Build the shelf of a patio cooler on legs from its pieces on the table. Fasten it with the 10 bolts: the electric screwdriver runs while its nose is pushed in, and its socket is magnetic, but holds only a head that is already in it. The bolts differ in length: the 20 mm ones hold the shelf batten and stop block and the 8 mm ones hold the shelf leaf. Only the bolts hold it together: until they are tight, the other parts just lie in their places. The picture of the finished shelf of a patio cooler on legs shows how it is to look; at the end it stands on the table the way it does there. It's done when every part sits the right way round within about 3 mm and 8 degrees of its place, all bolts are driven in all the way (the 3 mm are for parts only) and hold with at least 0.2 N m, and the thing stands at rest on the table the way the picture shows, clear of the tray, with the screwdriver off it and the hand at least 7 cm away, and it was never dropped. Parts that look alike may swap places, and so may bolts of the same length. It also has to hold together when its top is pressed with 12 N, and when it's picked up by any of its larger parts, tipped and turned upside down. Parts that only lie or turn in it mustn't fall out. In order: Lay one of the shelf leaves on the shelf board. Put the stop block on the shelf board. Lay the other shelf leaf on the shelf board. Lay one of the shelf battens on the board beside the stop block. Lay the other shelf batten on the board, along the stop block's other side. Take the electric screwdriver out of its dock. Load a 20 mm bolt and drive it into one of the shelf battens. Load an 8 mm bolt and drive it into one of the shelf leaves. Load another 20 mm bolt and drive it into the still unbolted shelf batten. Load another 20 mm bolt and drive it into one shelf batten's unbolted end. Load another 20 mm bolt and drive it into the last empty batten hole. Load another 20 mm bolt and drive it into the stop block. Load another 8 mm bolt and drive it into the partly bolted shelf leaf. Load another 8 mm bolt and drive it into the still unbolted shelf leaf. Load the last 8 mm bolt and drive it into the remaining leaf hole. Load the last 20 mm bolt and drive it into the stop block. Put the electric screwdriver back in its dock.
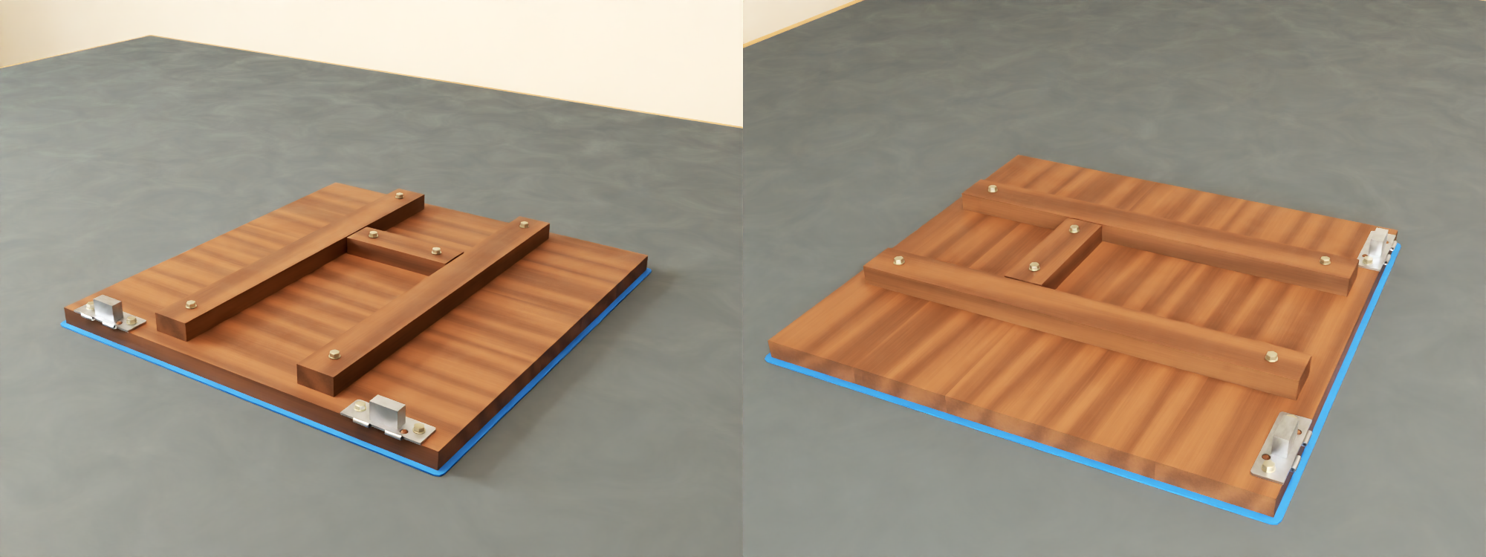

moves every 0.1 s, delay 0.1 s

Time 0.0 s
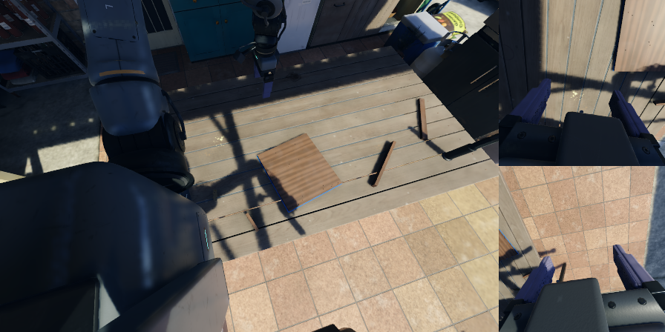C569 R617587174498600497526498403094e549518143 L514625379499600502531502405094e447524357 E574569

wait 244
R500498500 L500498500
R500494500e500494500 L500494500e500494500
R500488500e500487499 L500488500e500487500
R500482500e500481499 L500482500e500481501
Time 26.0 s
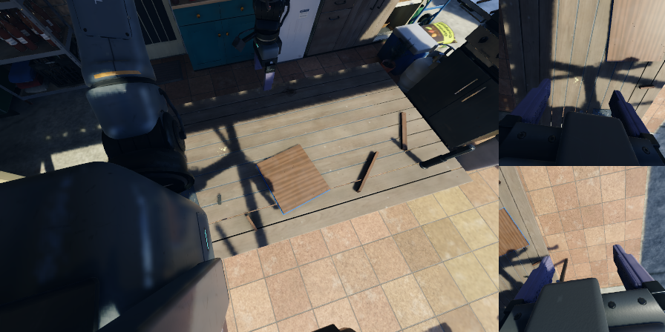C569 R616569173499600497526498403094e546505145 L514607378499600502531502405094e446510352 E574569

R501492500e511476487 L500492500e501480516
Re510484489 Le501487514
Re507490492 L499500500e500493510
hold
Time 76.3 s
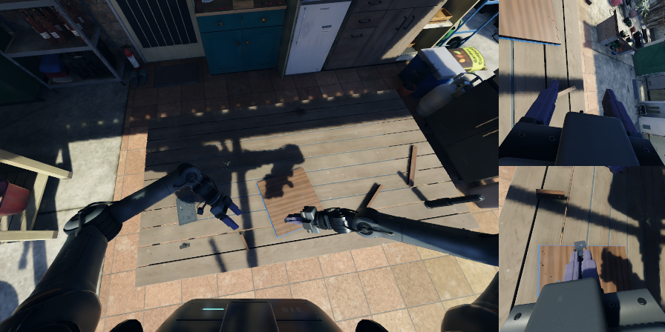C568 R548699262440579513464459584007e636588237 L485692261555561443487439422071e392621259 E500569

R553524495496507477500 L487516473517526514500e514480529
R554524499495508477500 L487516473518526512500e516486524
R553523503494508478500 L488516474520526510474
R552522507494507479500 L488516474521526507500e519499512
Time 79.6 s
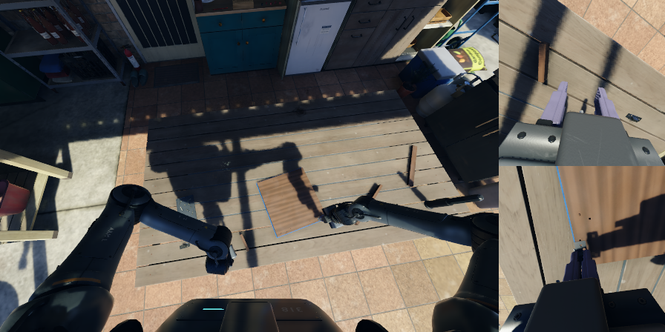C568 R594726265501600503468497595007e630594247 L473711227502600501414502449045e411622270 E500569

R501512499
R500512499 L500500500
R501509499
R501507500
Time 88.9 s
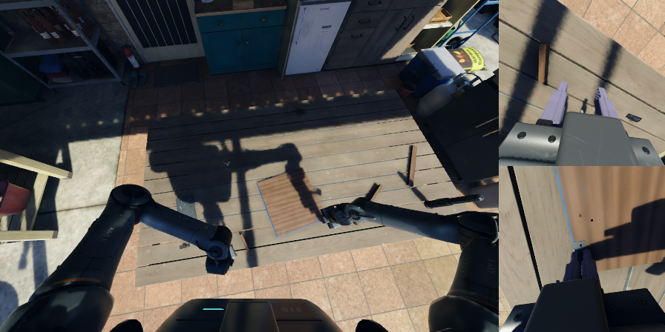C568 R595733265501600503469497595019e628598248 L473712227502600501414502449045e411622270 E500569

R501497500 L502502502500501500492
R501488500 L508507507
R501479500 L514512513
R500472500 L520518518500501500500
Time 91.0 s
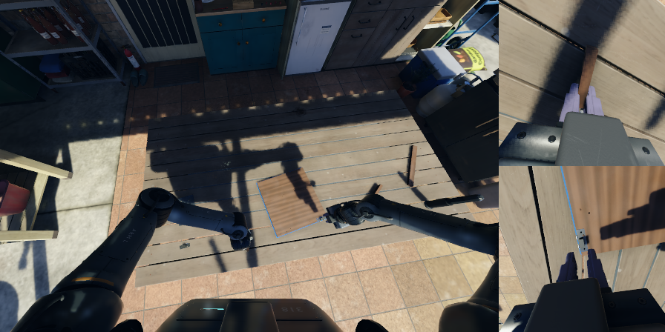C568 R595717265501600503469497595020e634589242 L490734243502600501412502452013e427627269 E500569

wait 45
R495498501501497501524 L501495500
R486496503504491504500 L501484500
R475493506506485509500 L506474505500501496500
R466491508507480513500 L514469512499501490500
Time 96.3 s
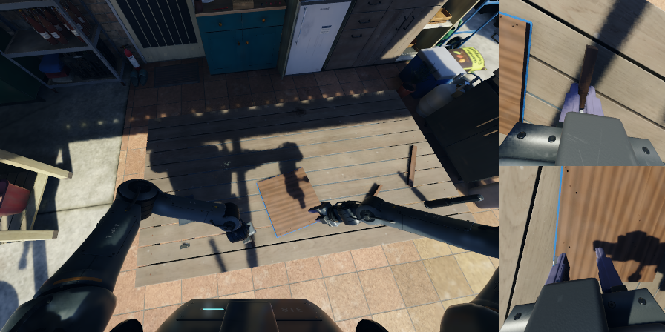C568 R573712270468594510434470569044e634588241 L502720253531595495414525455013e413619273 E500569

R455486502500474519500 L539492537495504470500e491500497
R455484504499473520500 L535492535495504472500
R457484504497474520500 L528494530496503477500
R458485501494474519500 L521497520497502483500
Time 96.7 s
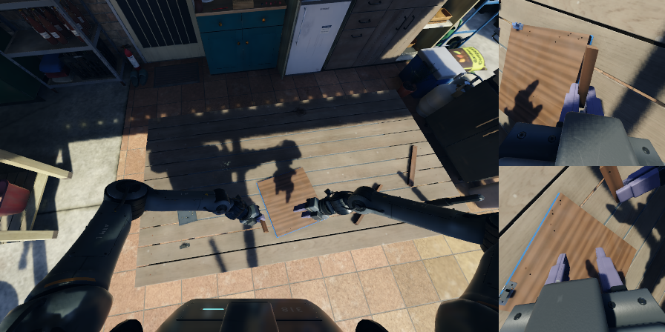C568 R556706273443582495424451543044e630590248 L516716267563576486427553457013e412619272 E500569

R458492498493477516500 L512499511498501489500
R459502494494482511500
R467510490496489507500 L501500500
R478512490
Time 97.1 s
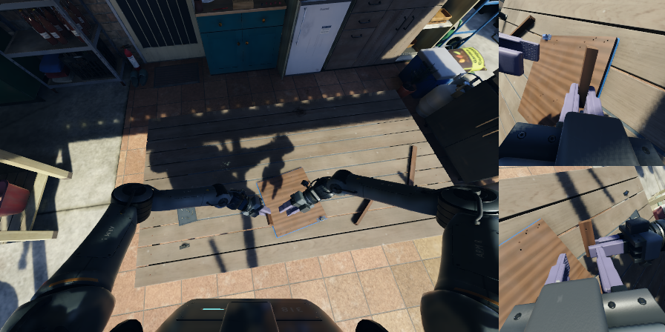C568 R535704272432564464427435521044e614598265 L521715272575564483436563456013e414622271 E500569

R490509493
R496504497
R499501500
hold
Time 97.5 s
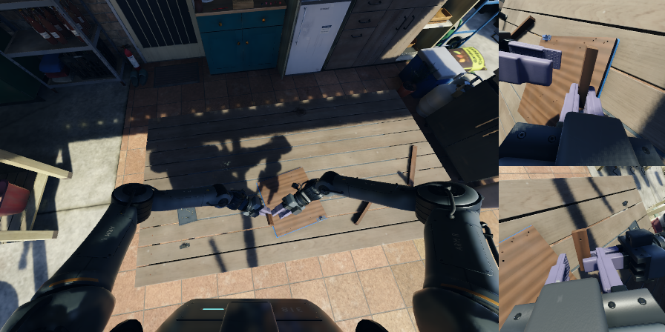C568 R531708270432563463428434521044e612601266 L522715272575564483436563456013e414622271 E500569

hold
hold
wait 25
R496504497
R491508493
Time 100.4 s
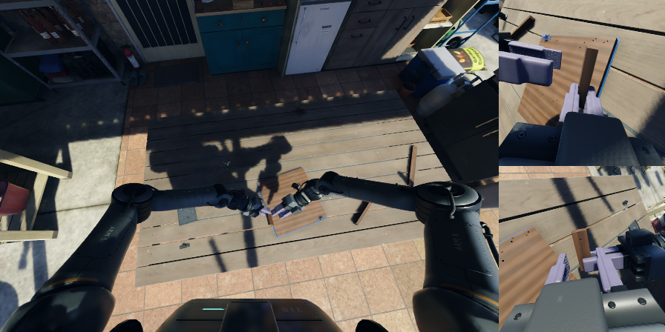C568 R530708269432563463428434521044e612601266 L522715272575564483436563456013e414622271 E500569

R487510491
R487511492
R490510493e491507503
R492507495
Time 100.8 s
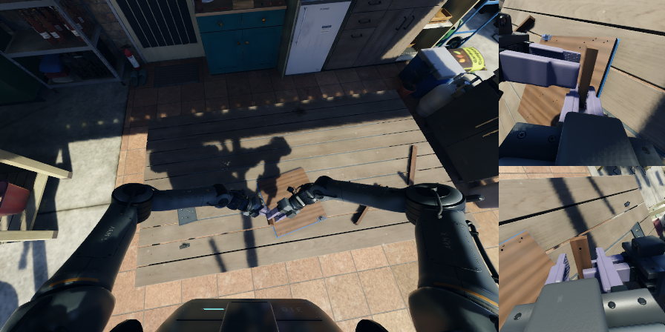C568 R525713265432563463428434521044e608605266 L522715272575564483436563456013e414621271 E500569

R496504498
hold
hold
R500500500500499500460
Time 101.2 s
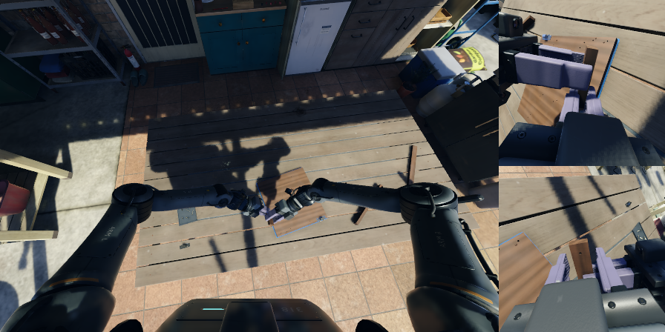C568 R524714265432563463428434521044e607606267 L522715272575564483436563456013e414622271 E500569

R500500500500499500460
R500500500500500500460
hold
hold
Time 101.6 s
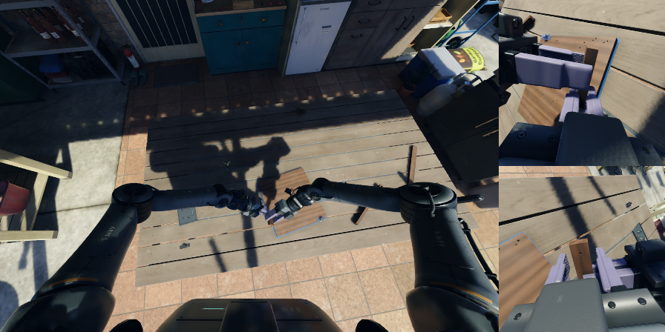C568 R524714265432563463428434520030e607606267 L522715272575564483436563456013e414622271 E500569

R500500500500500500470
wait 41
L499500500500500500520
hold
hold
R500500500
hold
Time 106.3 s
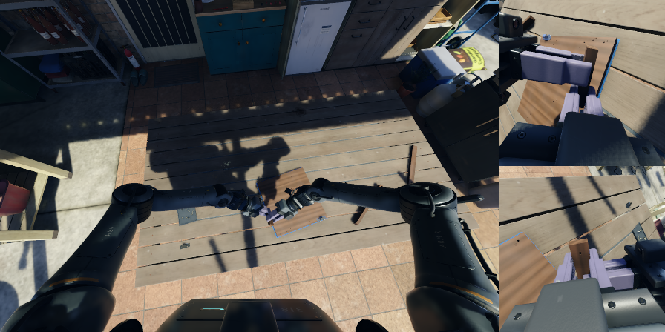C568 R524714265432563463428434520025e607606267 L521715272575564483436563456017e414622271 E500569

hold
R501500500 L499498500
R507503503501503498500 L493493502
R514506507503508495500 L484488503500498501527
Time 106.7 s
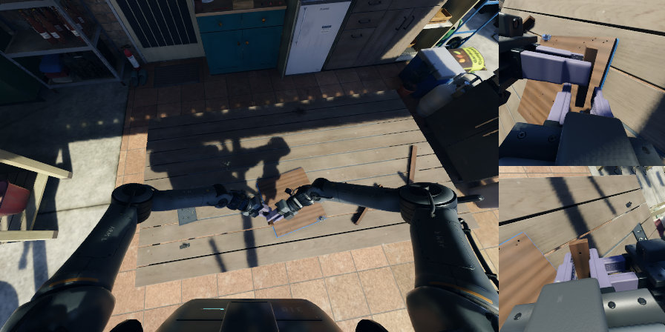C568 R524714265432564463427434521025e608606266 L521714272575564483436563456033e412621271 E500569

R515506516505515491500 L471491499500490504500
R514506525506521486500 L460496492501482508500
R515504528505525483500 L453500486501477511500e454495476
R517503529504526482500 L452501485500474512500
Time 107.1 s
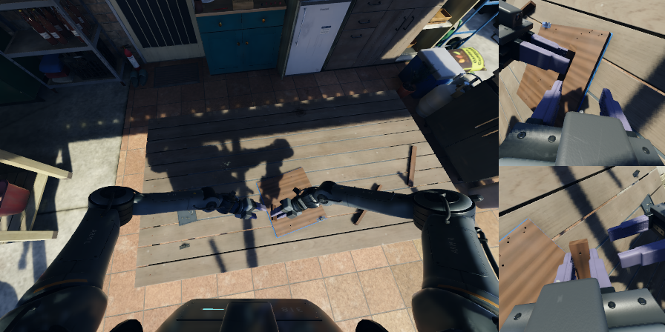C568 R531717273438577485424445535025e615604260 L507711271571570497440558445060e395618264 E500569

R520503530503526481500 L452502484498473512500
R520503529501526481500 L451502483497473512500
R519503529498526481500e492497511 L450503483496473512500e473496473
R518502528496526481500 L450503482495472511500
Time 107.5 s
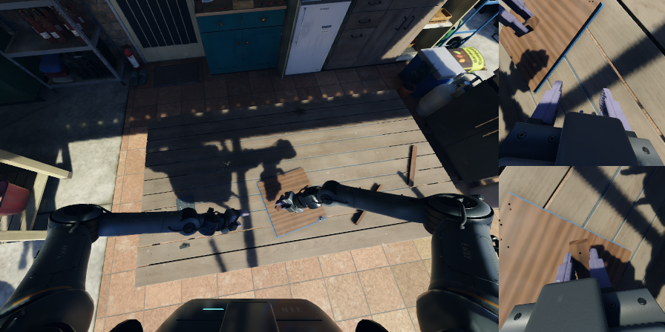C568 R540717285461592508432465564025e616602261 L486712264553583521458546422060e380616251 E500569

R519502527495526481500 L450503482494472511500
R518505524493526481500 L450503480493473510500
R516512521492523484500 L450502480492473509500e482490480
R512518518492519488500 L449502480490473509500
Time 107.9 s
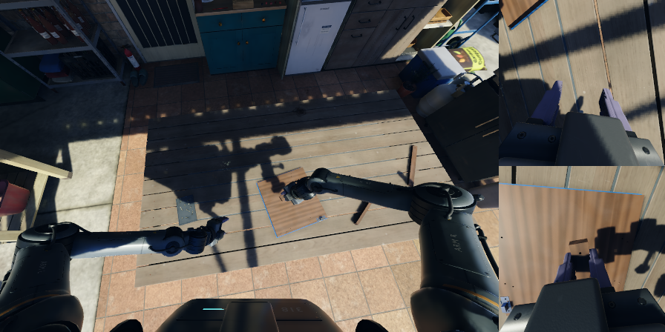C568 R547718295491599509456488589025e605605269 L464713256528592529489533406060e371613240 E500569

R508520509495512492500 L450503479489473507500
R503518503 L450503477489473506500
R501511499 L450501476489473505500
R501503500500500500500 L451500477488473504500
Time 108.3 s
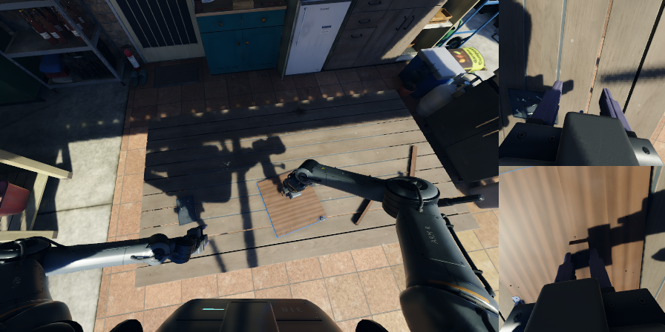C568 R550726298502600503469497595025e598609271 L441714247507598521527518405060e363605231 E500569

L455501479488475502500
L461502481489478501500
L470502485491483501500
R500500500 L480501491494488501500
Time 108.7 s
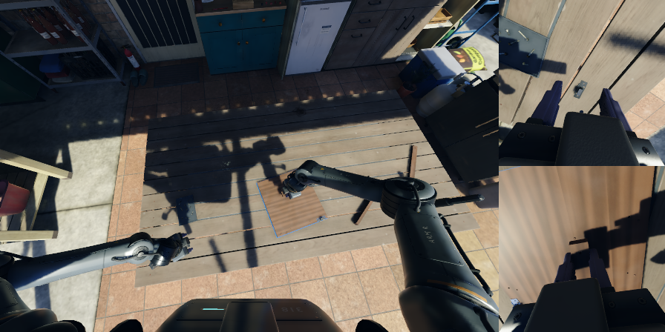C568 R550726298501600503469497595025e598609271 L422715239499600505559505419060e358598225 E500569

L490501496497494500500
hold
L500500500500500500500
hold
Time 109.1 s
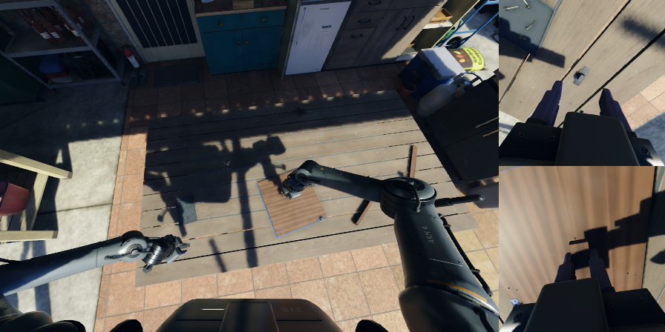C568 R550726298501600503469497595025e598609271 L418715238498600501565502424060e357596225 E500569

hold
hold
L501500500
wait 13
R500505501
R501512502
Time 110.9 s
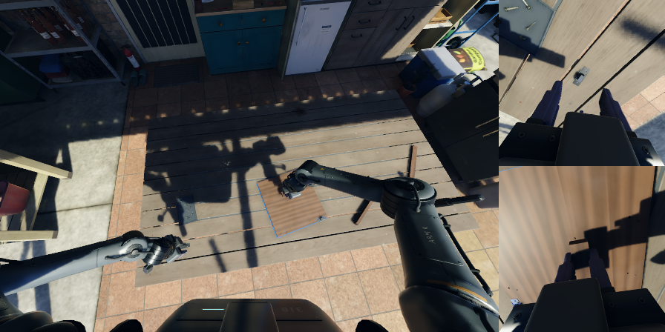C568 R550726299501600504469497595025e598609271 L418715238498600501565502424060e357596225 E500569

R501513501
R501511500
R501508500
R500505500
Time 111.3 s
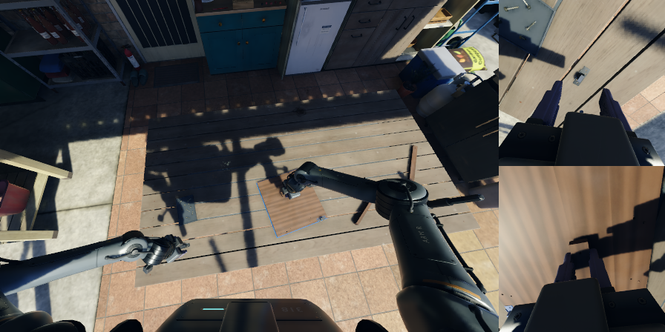C568 R550732299502600503469497595025e595612271 L418715238498600501565502424060e357596225 E500569

R500503500
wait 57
R500502500
hold
hold
hold
hold
hold
hold
hold
hold
hold
hold
hold
hold
hold
hold
hold
hold
hold
hold
hold
hold
hold
hold
hold
hold
hold
hold
hold
hold
hold
hold
R500502500500500500515
R500502500500500500513
hold
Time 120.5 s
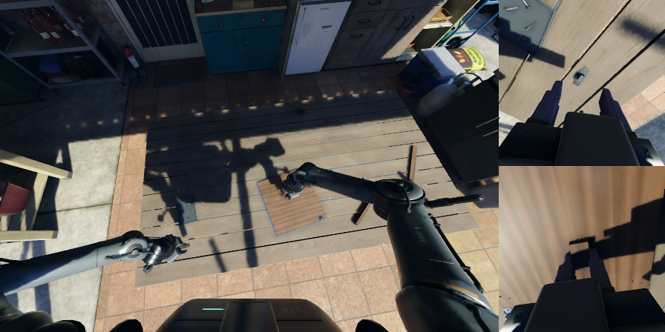C568 R550732299502600503469498595025e595612271 L418715238498600501565502424060e357596225 E500569

hold
hold
hold
R500497500 L499502500500502500462e501499504
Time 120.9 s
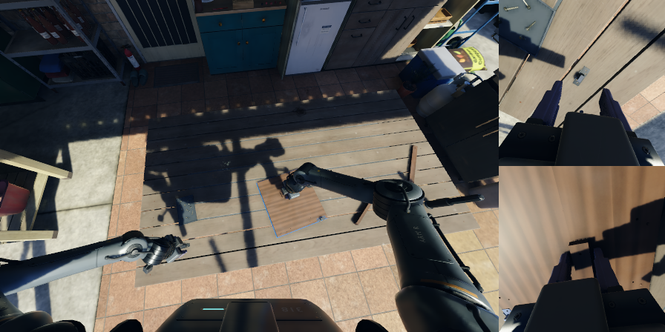C568 R550733299502600503469497595038e595613271 L418715238498600501565502424060e357596225 E500569

R500488500 L498508498500507500500
R500479501 L497515498500514500500
R501473501e512484504 L496523496500521500500
R501473500 L495527497500522500500
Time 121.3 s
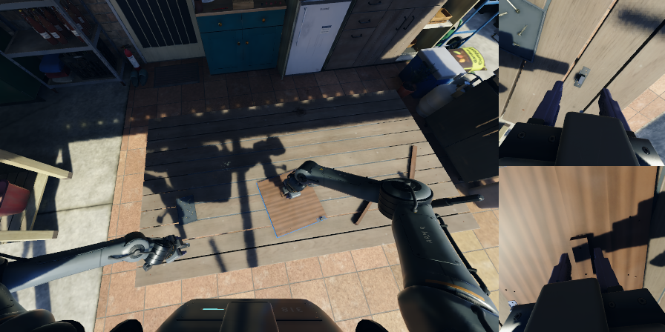C568 R550725299502600504469497595038e599608272 L417721237499600501548502412043e359599226 E500569

R500478500 L497530498500518500500
R500486500 L498529499500512500500
R500494500 L499523499
L499515499500501500478
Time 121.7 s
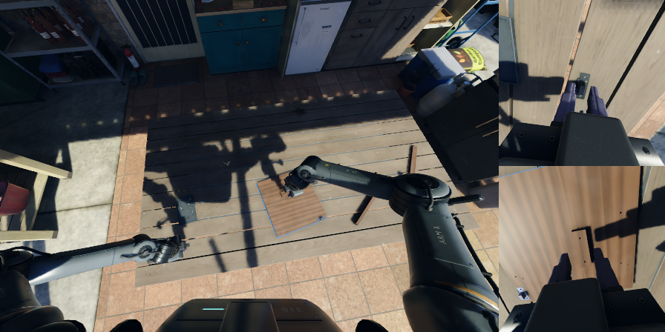C568 R550718299502600504469497595038e601604272 L416732236499600501530502405022e362605228 E500569

R500500500 L500507499
hold
hold
hold
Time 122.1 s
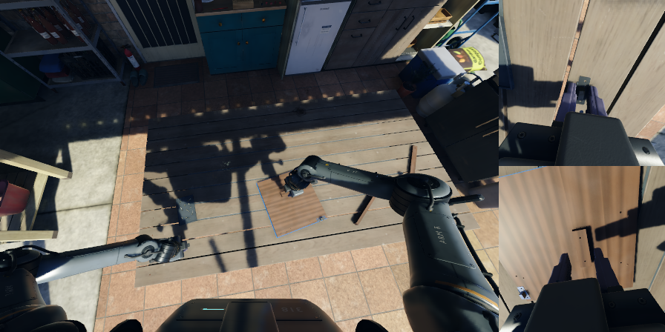C568 R550718299502600503469497595038e602604272 L416735236499600501530502405007e363607229 E500569

hold
hold
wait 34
L499494500
L499486500
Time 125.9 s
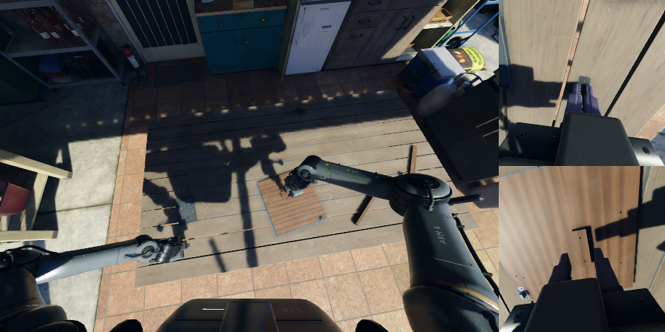C568 R551718299502600503469497595038e602604272 L416734235499600501530502405007e363607229 E500569

L499479500
L500474501
L500477501
L500483501
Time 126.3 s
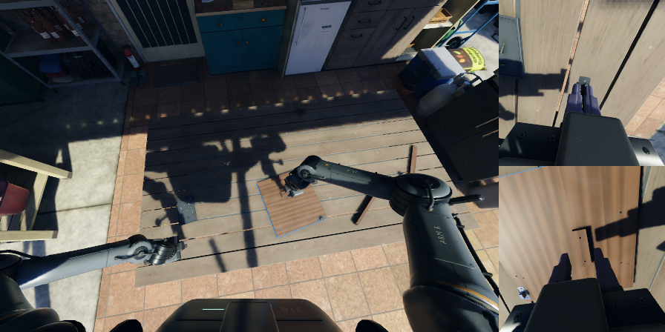C568 R550718299502600503469497595038e602604272 L416724236499600502530502405007e359600226 E500569

L500490499
L500496499
hold
hold
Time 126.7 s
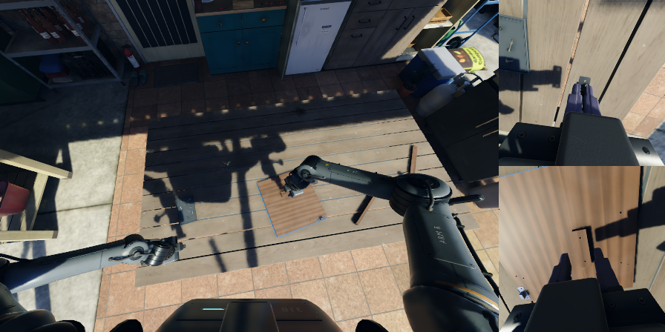C568 R551718299502600503469497595038e602604272 L416721235499600501530502405007e358598226 E500569

hold
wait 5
B501497494
B503491483
B505484468
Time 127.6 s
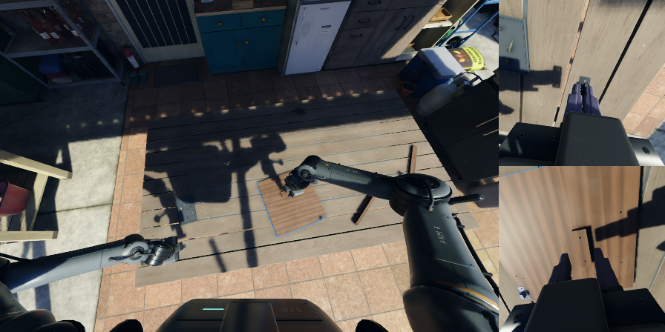C568 R552718299502600503470497595038e605604270 L417721236499600501529502404007e360598229 E500569

B507477455
B509471444
B510467436
B511465431
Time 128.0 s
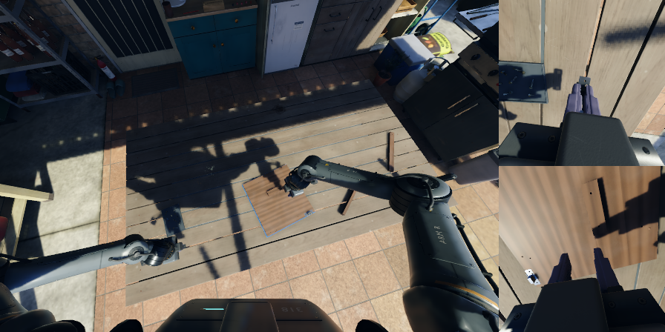C569 R561717295502600503473497596038e615604264 L425721237500600502527502404007e369598234 E500569

B511464429
L500500500 B510464430
B510466433
B509470440
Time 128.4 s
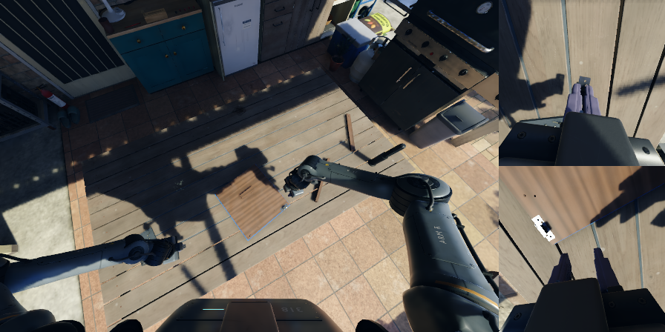C568 R566714294502600503473497596038e619601262 L428718237500600502526502403007e373595234 E500569

B508475450
B506481463
B504488476
B502495489
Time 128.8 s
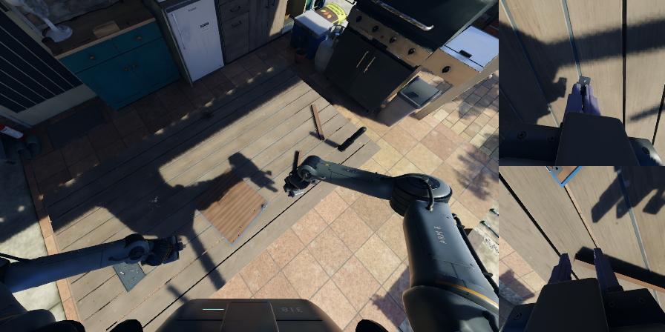C569 R558716297502600503471497596038e609603268 L422720236499600501529501404007e364597228 E500569

hold
hold
hold
hold
